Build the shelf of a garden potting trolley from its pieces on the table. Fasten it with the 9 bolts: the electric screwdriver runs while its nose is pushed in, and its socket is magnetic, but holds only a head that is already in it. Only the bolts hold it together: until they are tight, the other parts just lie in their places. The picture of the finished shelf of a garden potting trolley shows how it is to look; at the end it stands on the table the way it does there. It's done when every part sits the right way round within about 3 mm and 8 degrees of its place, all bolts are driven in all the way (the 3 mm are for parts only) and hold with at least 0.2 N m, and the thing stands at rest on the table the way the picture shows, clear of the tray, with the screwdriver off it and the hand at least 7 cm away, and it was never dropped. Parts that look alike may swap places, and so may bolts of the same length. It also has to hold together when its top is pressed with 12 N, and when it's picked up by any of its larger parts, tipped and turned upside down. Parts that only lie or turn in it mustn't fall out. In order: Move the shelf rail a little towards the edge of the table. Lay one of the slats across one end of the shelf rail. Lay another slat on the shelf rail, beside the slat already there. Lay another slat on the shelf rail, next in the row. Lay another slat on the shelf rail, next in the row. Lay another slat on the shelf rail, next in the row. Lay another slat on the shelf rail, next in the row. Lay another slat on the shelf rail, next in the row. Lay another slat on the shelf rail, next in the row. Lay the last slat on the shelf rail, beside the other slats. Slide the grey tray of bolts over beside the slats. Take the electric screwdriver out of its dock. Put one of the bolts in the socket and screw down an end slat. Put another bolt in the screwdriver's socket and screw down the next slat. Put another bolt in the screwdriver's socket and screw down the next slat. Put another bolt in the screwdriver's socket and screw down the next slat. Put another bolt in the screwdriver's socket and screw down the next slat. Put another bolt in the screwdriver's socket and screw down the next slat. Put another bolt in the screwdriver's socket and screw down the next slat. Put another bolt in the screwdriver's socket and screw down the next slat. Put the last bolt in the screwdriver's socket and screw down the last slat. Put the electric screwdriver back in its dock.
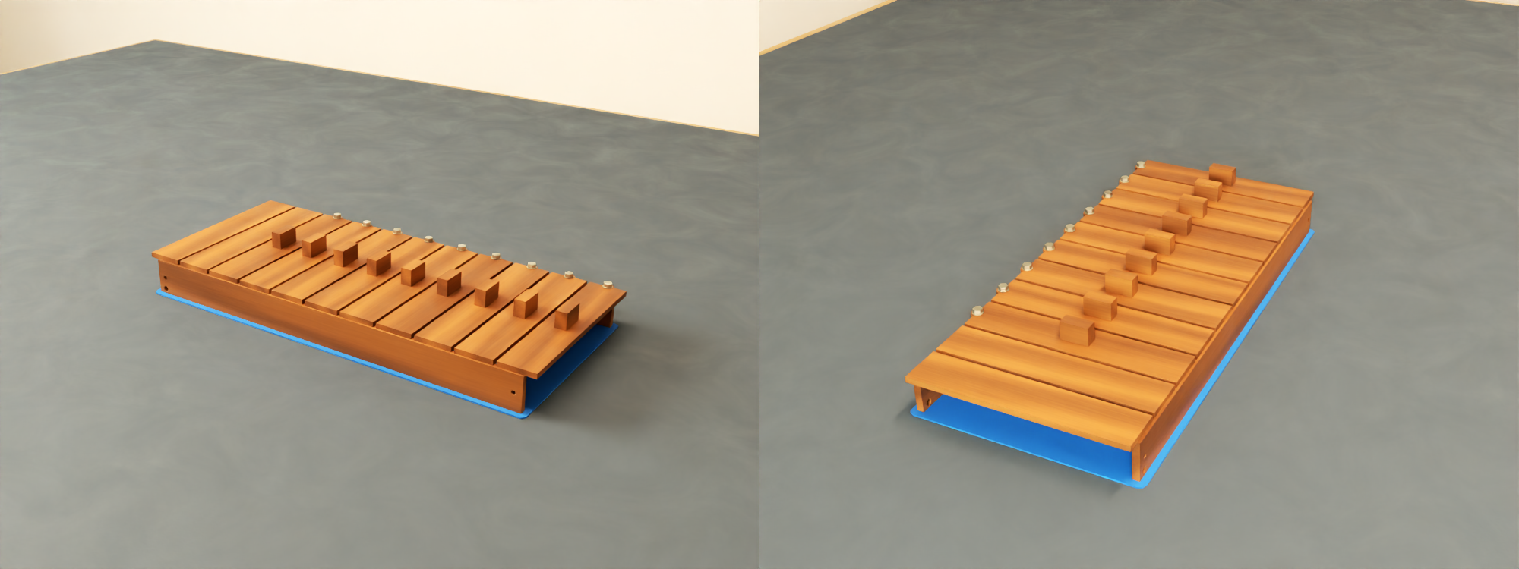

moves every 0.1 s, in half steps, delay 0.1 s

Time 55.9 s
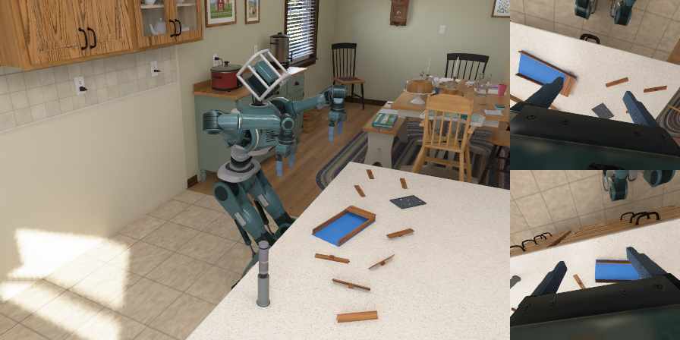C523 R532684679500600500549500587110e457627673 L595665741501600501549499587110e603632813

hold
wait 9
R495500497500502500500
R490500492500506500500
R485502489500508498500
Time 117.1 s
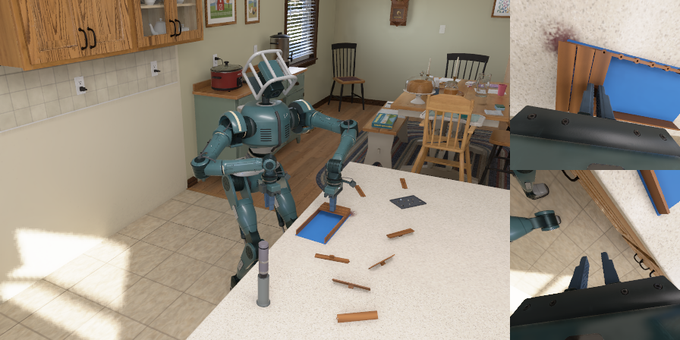C523 R515730681501600500552499414024e440683690 L588739694501600498446499416007e615663761

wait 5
L500504500500500500514
L500504500500500500510
hold
hold
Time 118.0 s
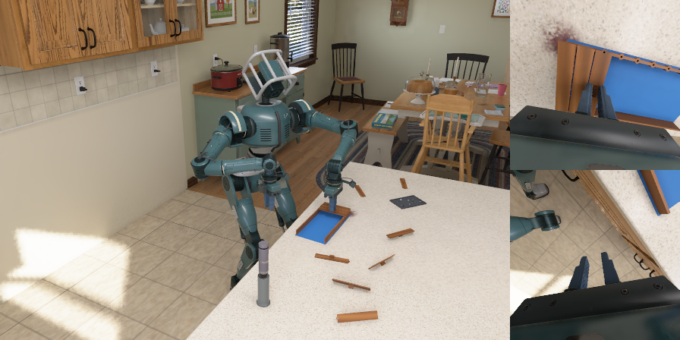C523 R515730681501600500552499414024e440683690 L588739694501600499446500416016e615663761

hold
L500492500
L500482500
L503466497
L507452496
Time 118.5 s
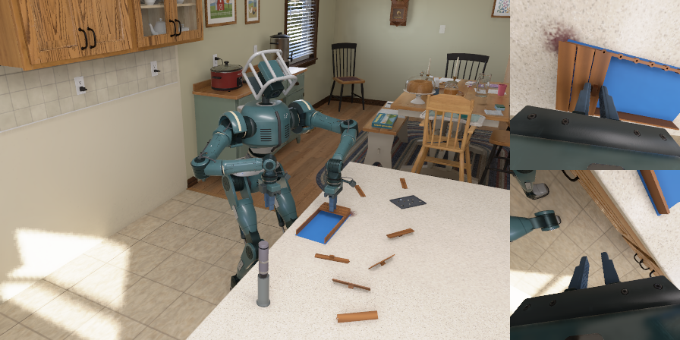C523 R515730681501600500552499414024e440683690 L588738694501600498446499416017e615662761

L509450494
L509464494
L507480496
hold
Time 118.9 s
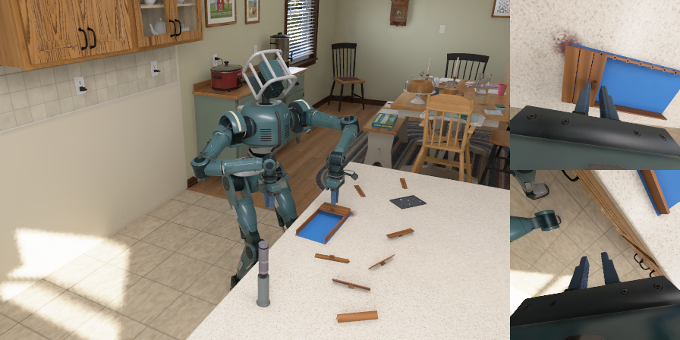C523 R515730681501600500552499414024e440683690 L590729693501600498446499416017e616658762

hold
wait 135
L507500505500502500500
L519500512500506500504
L537500529500512500500
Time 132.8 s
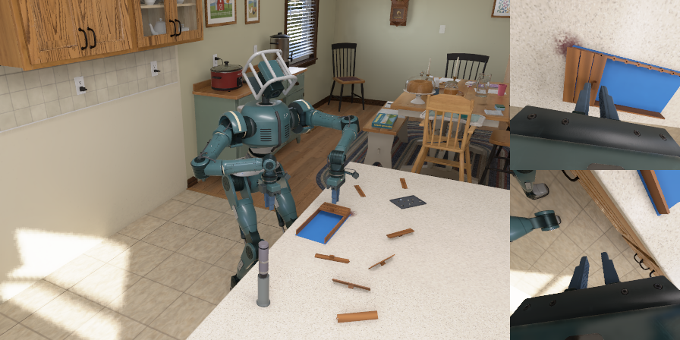C523 R515730681501600500552499414024e440683690 L590728693501600498446499416017e617658762

L554500544500518500500
L569500555500522500500
L576500561500522500500
L579502563502524502500
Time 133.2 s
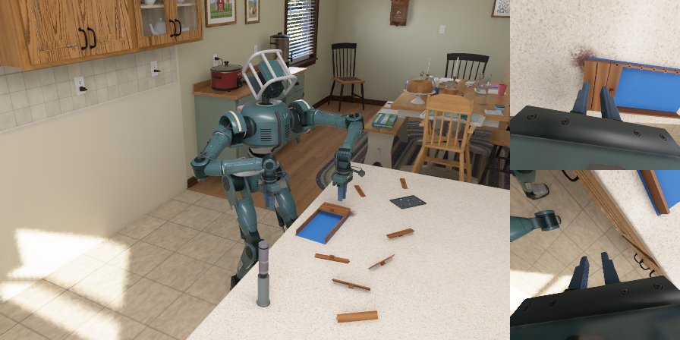C523 R515730681501600500552499414024e440683690 L601728701501600498436499423021e625657772

L581502563502524502500
L581502563502524500500
L579502563502524500500e533494571
L579502563502526500500
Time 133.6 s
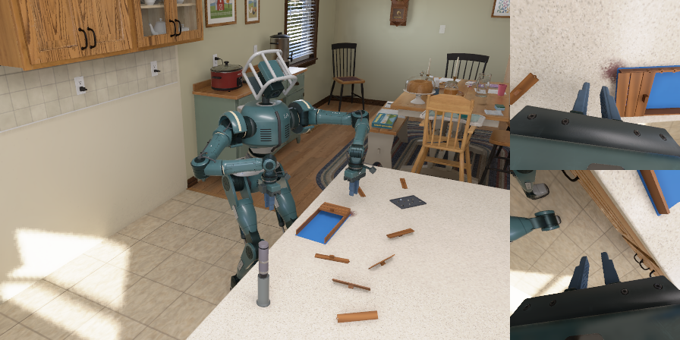C523 R515730681501600500552499414024e440683690 L617728715500600498424499435021e635657787

L582502560500524500504
L582504560500524500500
L580504561502524502500
L580500561502524500500
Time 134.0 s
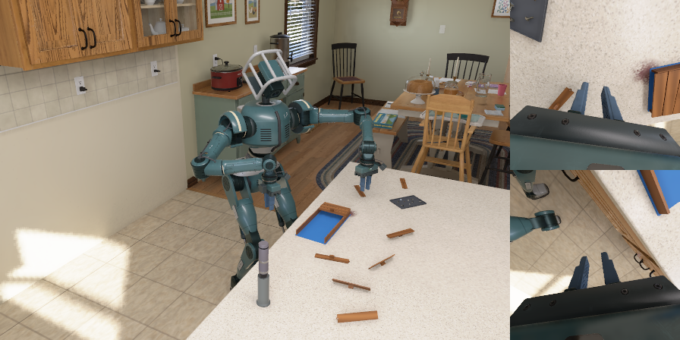C523 R515730681501600500552499414024e440683690 L634728728500600498414499449025e640657802

L580496561502524500500
L581496563500526500500
L579498563500526500500
L579502565502524500500e502500549
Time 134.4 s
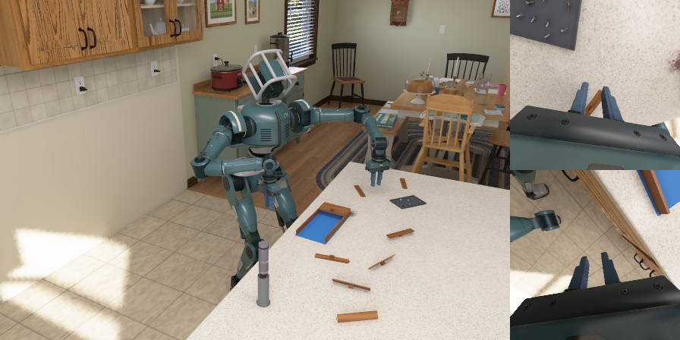C523 R515730681501600500552499414024e440683690 L651728741499600499406499466025e642658815

L579502563502524500500
L579502563500524500500
L579502563500524500504
L579502565500524500500
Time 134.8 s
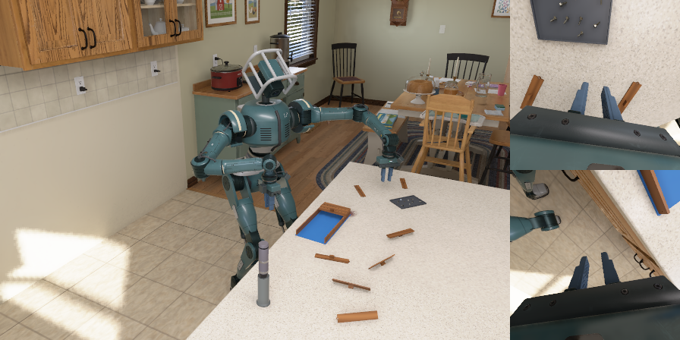C523 R515730681501600500552499414024e440682690 L667728755499600499401499483025e642659824

L581504563502526500500
L579504565502526500500
L575502564500526500500
L573502562500524500500
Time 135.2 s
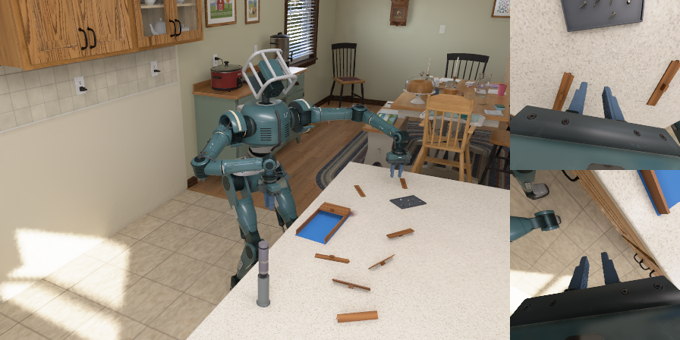C523 R515730681501600500552499414024e440682690 L684729769499600500400499501029e642661829

L571500556500522500500
L556498543500518500503
L537498531502512500500
L521498514502506498496
